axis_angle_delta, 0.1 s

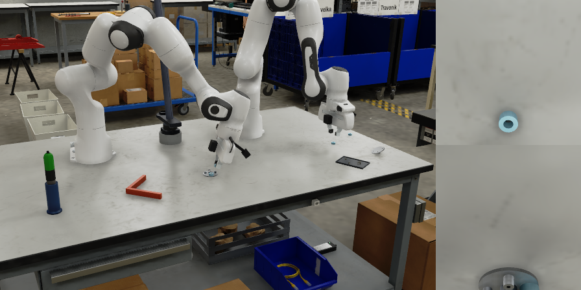R 421 27 41, -8 -30 -95, 96 -28 0, 17. L 341 643 59, 0 0 -100, 100 0 0, 32. Camera 1992 -768 749, -84 42 -34, 45 89 1

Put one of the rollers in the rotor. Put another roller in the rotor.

right position: 0.0 -0.1 -0.1; gripper: 0.0
left position: 0.0 0.0 -0.4
